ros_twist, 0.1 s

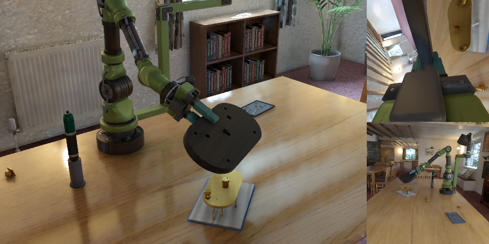R 434 62 224, 78 38 -49, -44 -22 -87, 27. Camera 1268 -612 718, -74 52 -42, 58 81 -2

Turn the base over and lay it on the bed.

twist: {linear: {x: 0.030, y: -0.036, z: -0.106}, angular: {x: 0.23, y: -0.54, z: 0.20}}
gripper: {position: 0.001}
